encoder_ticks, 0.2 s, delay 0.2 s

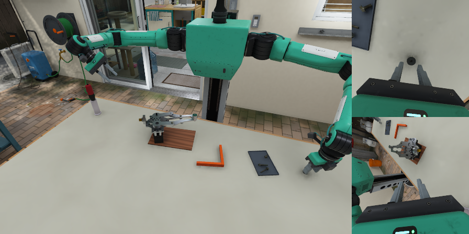R joints 81 81 -71 95 -50 100 155, 470 -452 1096, -20 61 -76, 66 -50 -57, 37. L joints 77 76 -103 90 -87 70 -138, 480 552 798, -13 -8 -99, -50 87 0, 39. Torso joints 638. Base. Camera 1177 195 1510, -73 -31 -61, -37 93 -3
2974,2975,1235,3127,1484,3191,3809,37,2926,2918,871,3075,1060,2848,480,39,638,0,0,2048

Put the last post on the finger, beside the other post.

2974,2975,1235,3128,1484,3191,3809,37,2906,2876,871,2997,1152,2925,421,39,638,0,0,2048
